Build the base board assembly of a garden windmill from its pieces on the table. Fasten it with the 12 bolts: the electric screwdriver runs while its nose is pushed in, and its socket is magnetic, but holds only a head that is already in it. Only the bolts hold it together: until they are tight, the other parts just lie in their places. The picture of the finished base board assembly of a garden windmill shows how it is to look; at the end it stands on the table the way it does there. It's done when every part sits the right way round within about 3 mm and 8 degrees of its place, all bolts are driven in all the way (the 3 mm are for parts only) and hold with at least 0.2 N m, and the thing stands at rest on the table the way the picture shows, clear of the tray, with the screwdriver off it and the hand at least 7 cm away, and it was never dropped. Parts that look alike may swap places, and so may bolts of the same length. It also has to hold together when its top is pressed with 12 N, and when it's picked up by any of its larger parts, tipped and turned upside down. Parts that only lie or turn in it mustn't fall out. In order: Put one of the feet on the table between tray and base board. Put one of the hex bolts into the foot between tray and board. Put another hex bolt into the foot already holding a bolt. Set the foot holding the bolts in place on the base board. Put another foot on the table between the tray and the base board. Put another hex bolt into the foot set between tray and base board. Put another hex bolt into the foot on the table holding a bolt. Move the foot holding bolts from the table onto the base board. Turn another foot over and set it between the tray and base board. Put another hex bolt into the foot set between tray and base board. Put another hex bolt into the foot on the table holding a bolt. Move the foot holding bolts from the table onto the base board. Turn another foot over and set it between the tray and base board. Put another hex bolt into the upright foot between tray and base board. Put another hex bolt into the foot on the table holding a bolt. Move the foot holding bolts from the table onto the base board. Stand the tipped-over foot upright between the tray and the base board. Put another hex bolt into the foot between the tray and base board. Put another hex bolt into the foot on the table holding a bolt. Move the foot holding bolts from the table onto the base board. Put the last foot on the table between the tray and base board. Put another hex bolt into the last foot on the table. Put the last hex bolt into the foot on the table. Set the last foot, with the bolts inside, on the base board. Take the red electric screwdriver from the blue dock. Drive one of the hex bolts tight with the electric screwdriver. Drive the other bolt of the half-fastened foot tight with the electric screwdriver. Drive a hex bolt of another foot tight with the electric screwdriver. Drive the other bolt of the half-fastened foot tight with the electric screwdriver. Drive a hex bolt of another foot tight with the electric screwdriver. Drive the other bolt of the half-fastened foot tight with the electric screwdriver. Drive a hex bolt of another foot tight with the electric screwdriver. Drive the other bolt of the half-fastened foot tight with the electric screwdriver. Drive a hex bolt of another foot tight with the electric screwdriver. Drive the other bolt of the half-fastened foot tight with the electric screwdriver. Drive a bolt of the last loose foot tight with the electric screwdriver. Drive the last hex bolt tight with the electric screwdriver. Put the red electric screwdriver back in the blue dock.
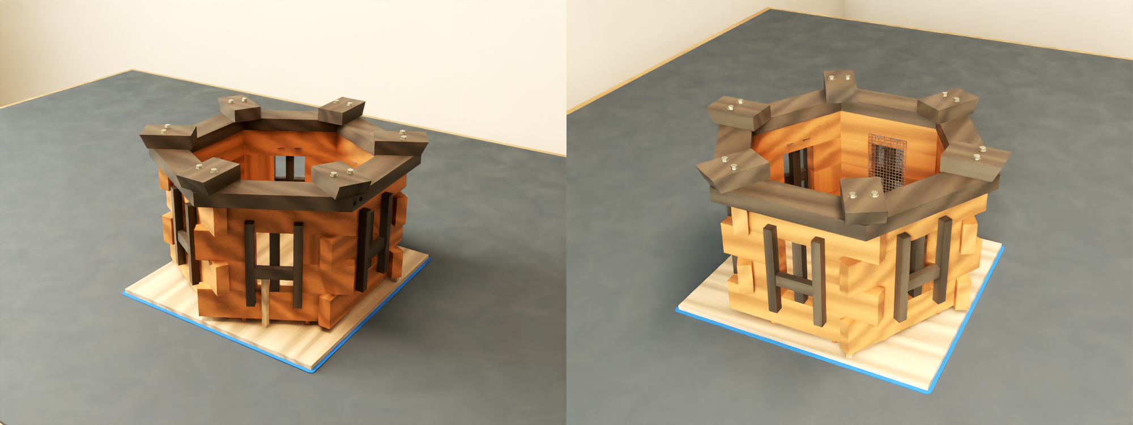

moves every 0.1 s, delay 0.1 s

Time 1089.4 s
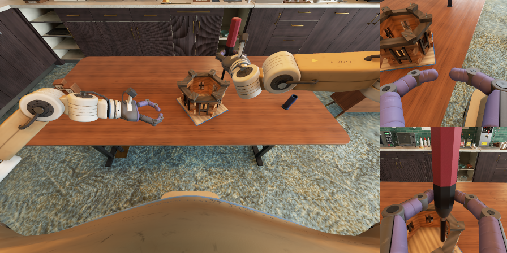C555 R540559381500512599600500500023t500480645i500520646e598528301 L473595333578552535541500409015t500516630i500485630e382575270 E500555

R501522498e489513503 L500523499e505532503
R501517499 L501518499e505526503
R501509498e489501502 L501510499
hold
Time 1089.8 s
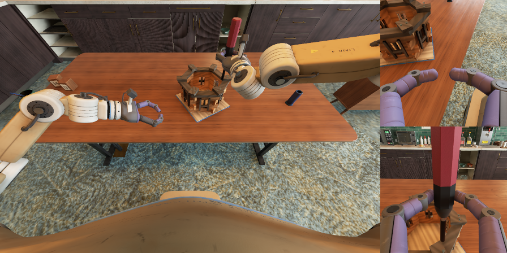C555 R540559380500513599600500500023t500480645i500520646e595523301 L473594333578552535541500409015t500516630i500485630e383577270 E500555

hold
hold
hold
hold
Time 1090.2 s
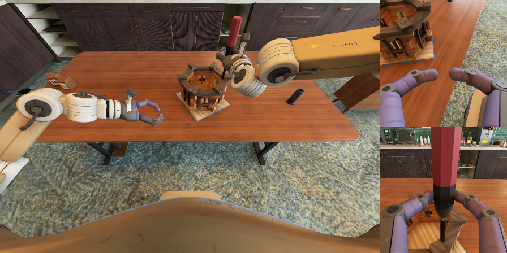C555 R540558380500513599600500500023t500481645i500520646e594521301 L473594333578552535541500409015t500516630i500485630e383576270 E500555

R500498499
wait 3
Ri500461478
R501503498
R501508499
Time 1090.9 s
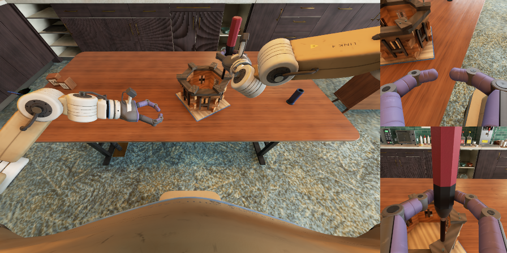C555 R540558381500513599600500500023t500480645i500520646e593521301 L473594333578552535541500409015t500516630i500485630e383576270 E500555

R501511500500500499500
R501511500
R501508499
hold
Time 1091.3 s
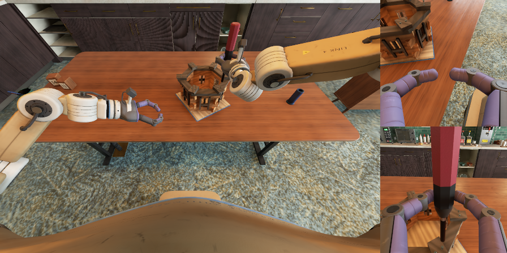C555 R540564381500513599600499500023t500480645i500520646e591521302 L473594333578552535541500409015t500516630i500485630e383576270 E500555

R500499498
hold
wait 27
Rt500525489
hold
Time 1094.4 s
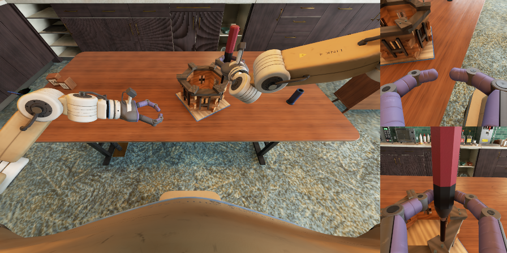C555 R540564381500513599600499500023t500480645i500520646e591521302 L473594333578552535541500409015t500516630i500485630e383576270 E500555

hold
hold
Ri500462479
Rt500526488
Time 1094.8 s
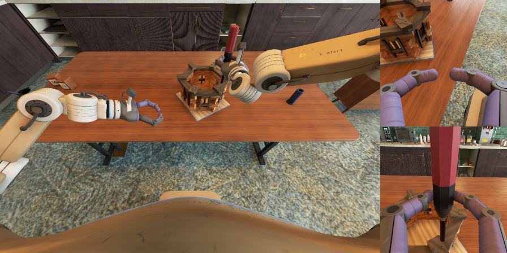C555 R540564381500513599600499500023t500480646i500519646e591521302 L473594333578552535541500409015t500516630i500485630e383576270 E500555

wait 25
R500501497
R500505496
R500507496
R500506497
R500503498
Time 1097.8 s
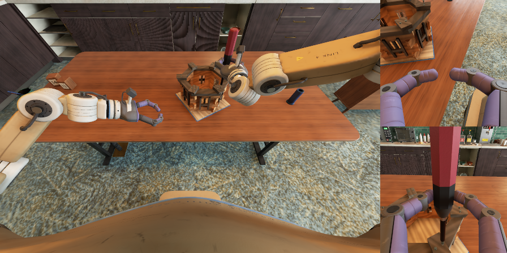C555 R540567380500513599600499500023t500480646i500519646e590522302 L473594333578552535541500409015t500516630i500485630e383576270 E500555

R501501498
hold
hold
hold
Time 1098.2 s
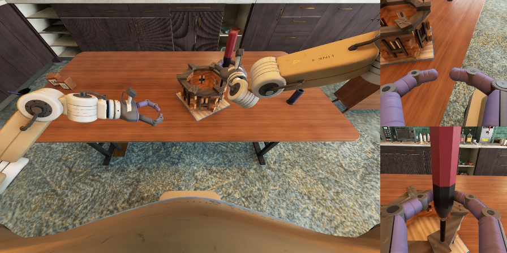C555 R540568380500513599600499500023t500480646i500519646e590522302 L473594333578552535541500409015t500516630i500485630e383576270 E500555

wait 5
R501499499
R501501499
R501503498
R500505498
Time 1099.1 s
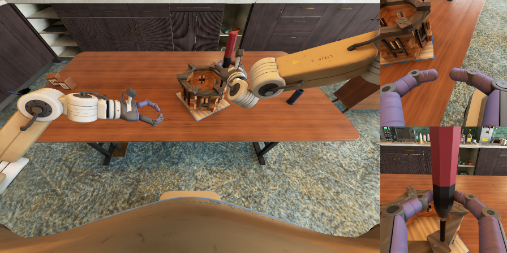C555 R540569380500512599600499500023t500480646i500519646e589522303 L473594333578552535541500409015t500516630i500485630e383576270 E500555

R500506498
R500505498
hold
hold
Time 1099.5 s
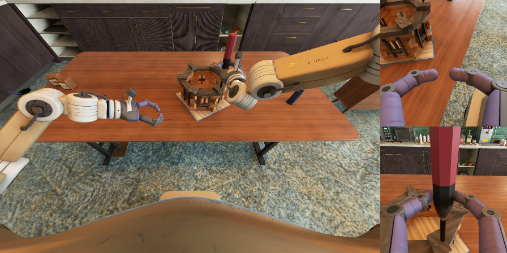C555 R540570380500512599600499500023t500480646i500519646e588522303 L473594333578552535541500409015t500516630i500485630e383576270 E500555

hold
hold
hold
R501503498e491495501
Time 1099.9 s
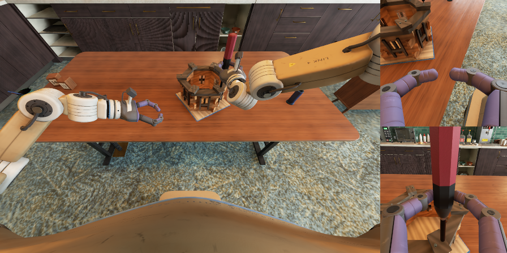C555 R540570380500512599600499500023t500480646i500519646e588522303 L473594333578552535541500409015t500516630i500485630e383576270 E500555

R501504498
hold
R501504498
R501504499
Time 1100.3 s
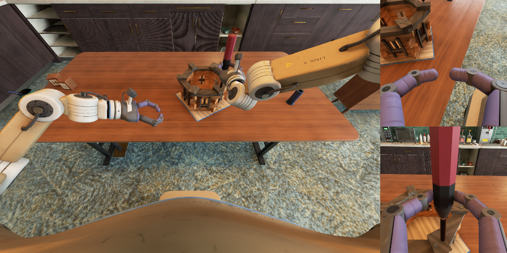C555 R540571380500512599600499500023t500480646i500519646e586521303 L473594333578552535541500409015t500516630i500485630e384576270 E500555

R501505498
hold
hold
R501504498
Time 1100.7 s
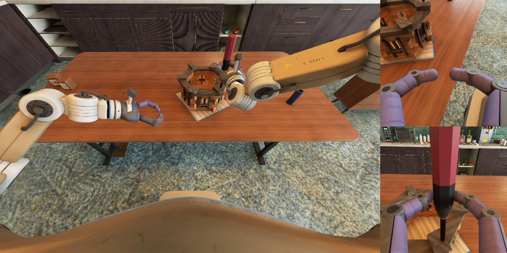C555 R540571381500512599600499500023t500480646i500519646e586521303 L473594333578552535541500409015t500516630i500485630e384576270 E500555

R501505498
hold
hold
hold
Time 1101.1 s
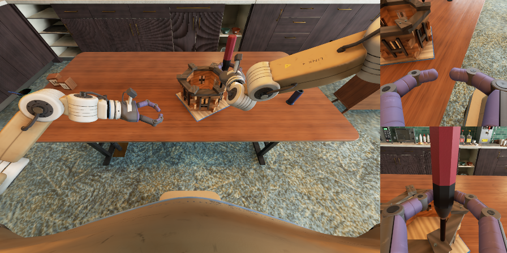C555 R540571381500512599600499500023t500480646i500519646e586521304 L473594333578552535541500409015t500516630i500485630e384576271 E500555

hold
R501505498
hold
hold
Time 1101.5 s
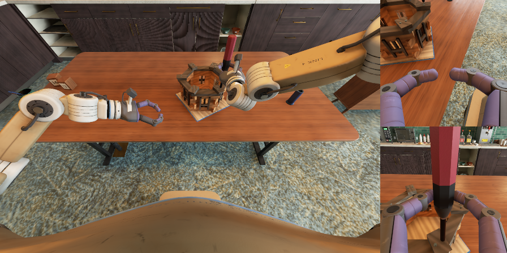C555 R540571381500512599600499500023t500480646i500519646e586521304 L473594333578552535541500409015t500516630i500485630e384576271 E500555

Ri500463480
hold
hold
hold
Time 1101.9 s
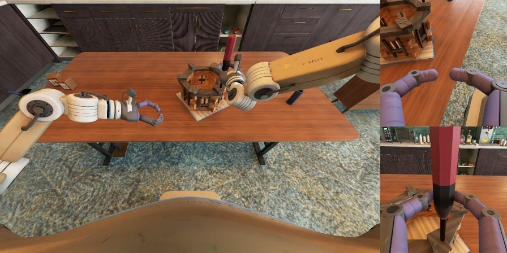C555 R540572381500512599600499500023t500480646i500519646e586521304 L473594333578552535541500409015t500516630i500485630e384576271 E500555

R501505498
hold
hold
hold
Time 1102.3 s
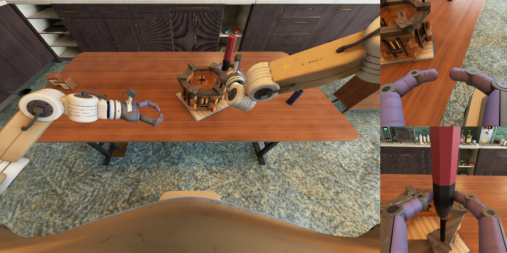C555 R540572381500512599600499500023t500480646i500519646e586521304 L473594333578552535541500409015t500516630i500485630e384576271 E500555

hold
hold
R501505498
hold
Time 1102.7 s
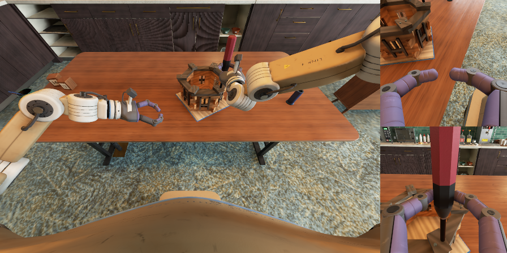C555 R540572381500512599600499500023t500480646i500519646e585521304 L473594333578552535541500409015t500516630i500485630e384576271 E500555

hold
hold
hold
hold
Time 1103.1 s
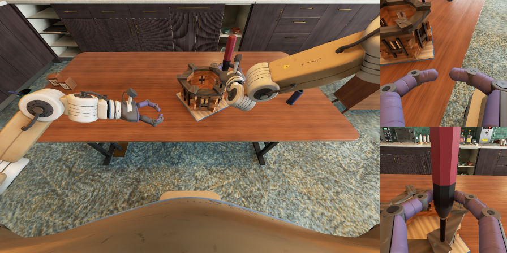C555 R540572381500512599600499500023t500480646i500519646e585521304 L473594333578552535541500409015t500516630i500485630e384576271 E500555

R500505497
hold
hold
hold
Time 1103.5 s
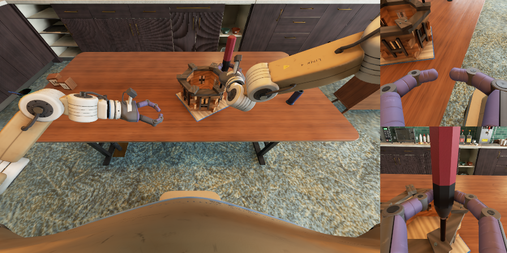C555 R540572381500512599600499500023t500480646i500519646e585521304 L473594333578552535541500409015t500516630i500485630e384576271 E500555

hold
R501505498
hold
hold
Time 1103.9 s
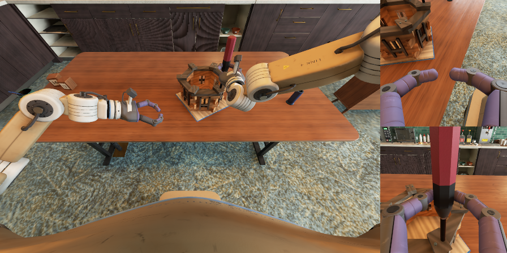C555 R540572381500512599600499500023t500480646i500519646e585521304 L473594333578552535541500409015t500516630i500485630e384576271 E500555

hold
hold
hold
R501505498
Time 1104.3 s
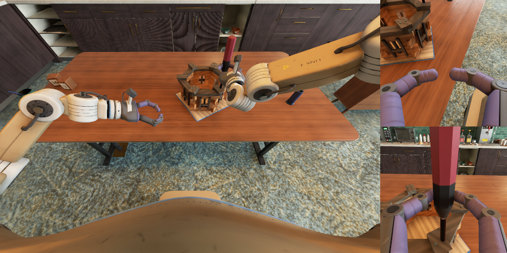C555 R540572381500512599600499500023t500480646i500519646e585521304 L473594333578552535541500409015t500516630i500485630e384576271 E500555

hold
hold
hold
hold
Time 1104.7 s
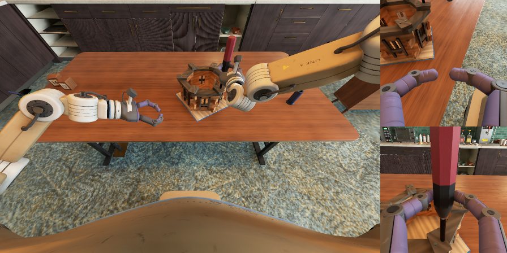C555 R540572381500512599600499500023t500480646i500519646e585521304 L473594333578552535541500409015t500516630i500485630e384576271 E500555

hold
R501505497
hold
hold
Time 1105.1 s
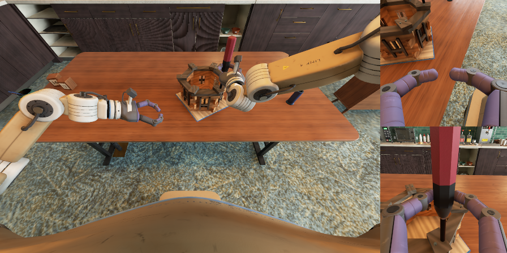C555 R540573381500512599600499500023t500480646i500519646e585521304 L473594333578552535541500409015t500516630i500485630e384576271 E500555

R501505498
hold
R500505498
hold
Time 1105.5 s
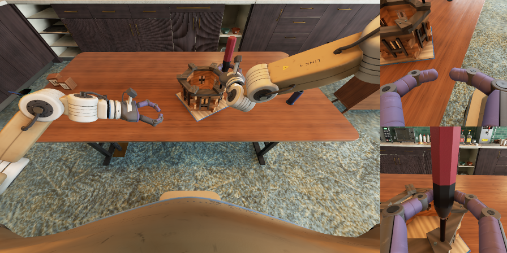C555 R540573381500512599600499500023t500482644i500522648e585521304 L473594333578552535541500409015t500516630i500485630e384576271 E500555

Rt500522490i500459476
Rt500521491i500457474
Rt500524489i500460478
Ri500462479
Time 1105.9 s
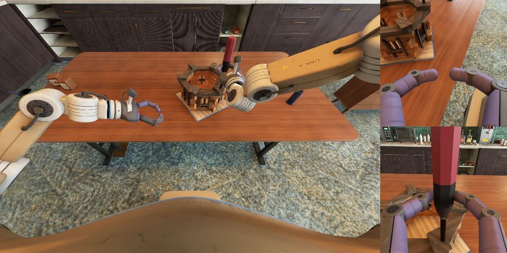C555 R540573381500512599600499500023t500480645i500519646e585521304 L473594333578552535541500409015t500516630i500485630e384576271 E500555

Rt500526488i500463480
hold
hold
hold
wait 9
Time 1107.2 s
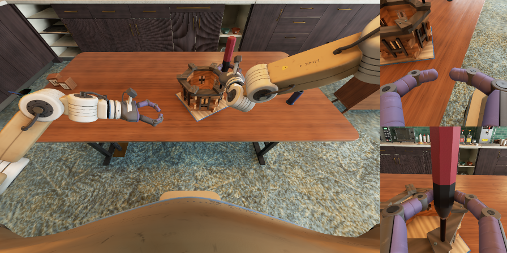C555 R540573381500512599600499500023t500480645i500519646e585521304 L473594333578552535541500409015t500516630i500485630e384576271 E500555

R501502498
R501496498
R501489499
R500482499
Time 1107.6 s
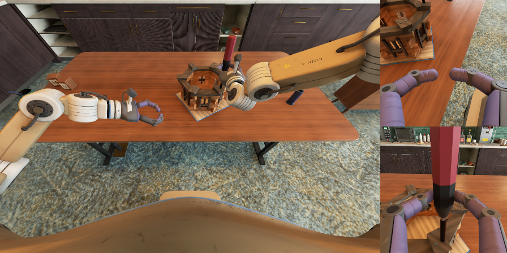C555 R540571380500513599600499500023t500480645i500519646e586521303 L473594333578552535541500409015t500516630i500485630e384576270 E500555

R501470500
R502460501
R508461510
R516475526
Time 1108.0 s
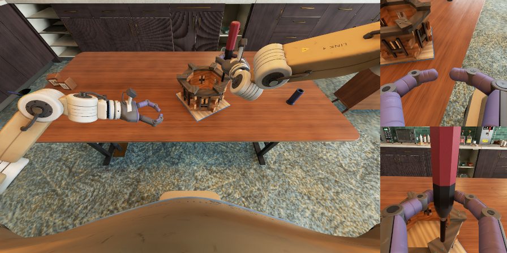C555 R541558383500513599600499500023t500480645i500519646e591516301 L473594333578552535541500409015t500516630i500485630e383576270 E500555

R523490539501500500500e499489497
R526496544e504506500
R525503540e507521504
R519515531502499500500e503529507
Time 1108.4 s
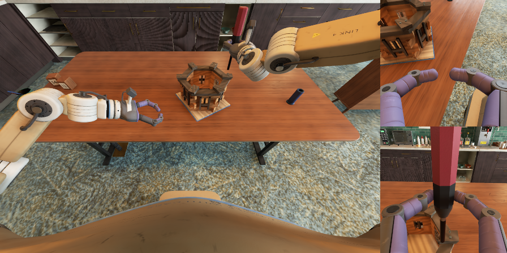C555 R550556400501513599600499499023t500480645i500519646e593516300 L473594333578552535541500409015t500516630i500485630e383576270 E500555

R513522520
R506521508
R502514500e498517503
R500506498 Le504503501
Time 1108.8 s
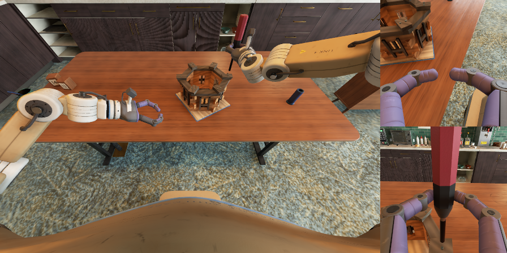C555 R554564405500511599600499500023t500480645i500519646e592523302 L473593333578552535541500409015t500516630i500485630e383576270 E500555

R501501498e500506501
hold
hold
hold
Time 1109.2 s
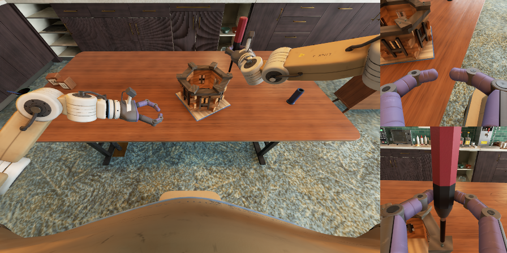C555 R554564405500511599600499500023t500480645i500519646e592525302 L473593333578552535541500409015t500516630i500485630e384576270 E500555

hold
hold
hold
hold
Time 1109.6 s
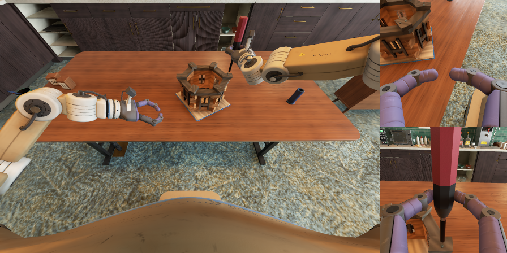C555 R554564405500511599600499500023t500480645i500519646e592525302 L473593333578552535541500409015t500516630i500485630e384576270 E500555

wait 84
R500500497
R500503495
R500505496
R501505497
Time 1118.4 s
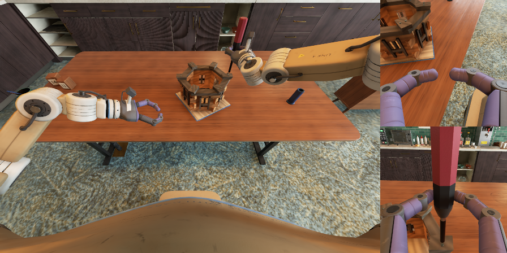C555 R554566405500511599600499500023t500480645i500519646e592525302 L473593333578552535541500409015t500516630i500485630e384576270 E500555

Rt500526487
hold
hold
hold
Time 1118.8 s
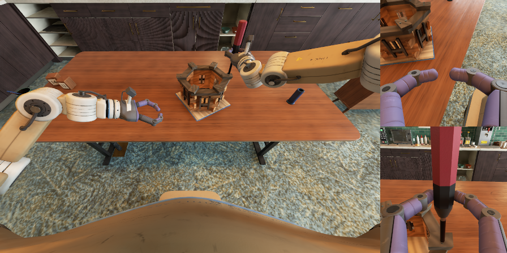C555 R554567404500511599600499500023t500480645i500519646e592526302 L473593333578552535541500409015t500516630i500485630e384576270 E500555

hold
R501498499
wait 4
R500498498
R500499498
R500500498
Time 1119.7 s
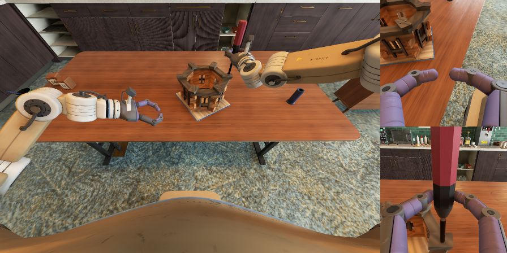C555 R554568404500511599600499500023t500480645i500519646e592526302 L473593333578552535541500409015t500516630i500485630e384576270 E500555

R500500498
R501500498
R501500499
hold
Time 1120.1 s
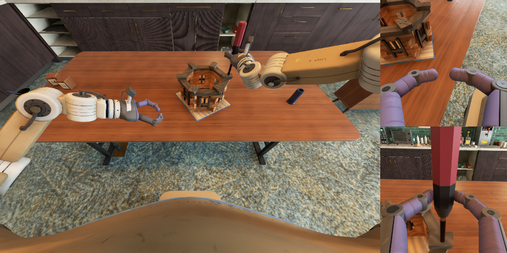C555 R554568404500511599600499500023t500480645i500519646e592526302 L473593333578552535541500409015t500516630i500485630e384576270 E500555

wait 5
R500500498
R501501499
R501503500
R501504500
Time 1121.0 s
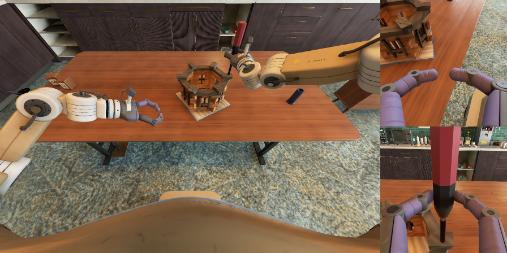C555 R554569405500511599600499500023t500480645i500519646e592527303 L473593333578552535541500409015t500516630i500485630e384576270 E500555

hold
R500503498
R500503498
hold
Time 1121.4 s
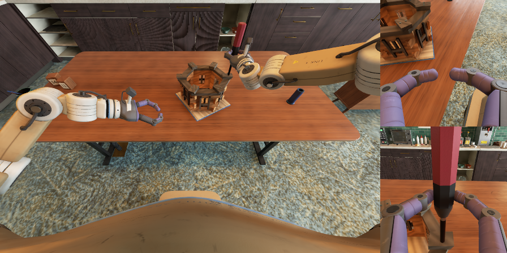C555 R554569405500510599600499500023t500480645i500519646e591527303 L473593333578552535541500409015t500516630i500485630e384576271 E500555

hold
hold
hold
R501502498e496500501
